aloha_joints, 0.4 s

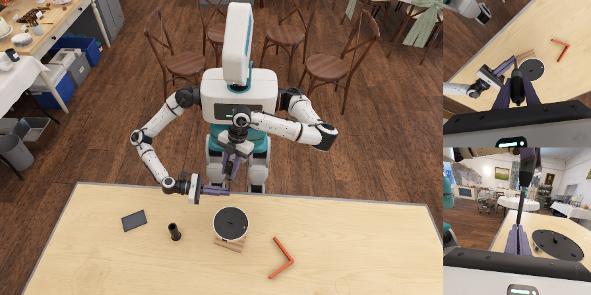R joints 29 50 -48 103 137 -50 92, 403 -33 967, 0 99 -12, 100 0 0, 2. L joints 105 16 -74 105 94 -96 62, 407 -24 1125, 26 -16 -95, 50 87 -1, 30. Torso joints 378. Base. Camera 1013 21 2026, -63 -7 -77, -8 100 -3
[1.834, 0.271, -1.290, 1.835, 1.636, -1.680, 1.075, 0.23, 0.501, 0.869, -0.840, 1.799, 2.393, -0.873, 1.609, 0.02, 0.378, 0.000, 0.000, 0.000]

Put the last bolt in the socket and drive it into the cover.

[1.833, 0.273, -1.296, 1.840, 1.630, -1.682, 1.074, 0.00, 0.429, 0.810, -0.803, 1.725, 2.517, -0.926, 1.450, 0.04, 0.378, 0.000, 0.000, 0.000]
